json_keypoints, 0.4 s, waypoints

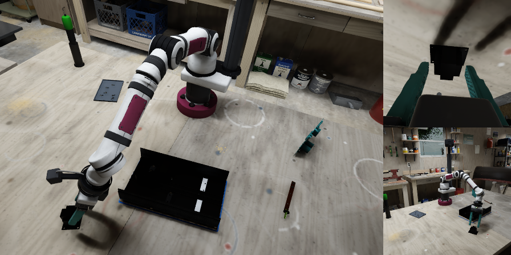R 591 -121 810, 21 -42 -88, 90 44 0, 52. Camera 760 214 1432, -67 -20 -72, -36 93 8
{"arm": {"points": [565.9, -70.1, 915.9, 558.3, -136.5, 810.0, 623.1, -105.2, 810.1]}}

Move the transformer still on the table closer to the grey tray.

{"arm": {"points": [573.2, -84.4, 886.8, 565.7, -150.8, 780.9, 630.5, -119.6, 781.1]}}
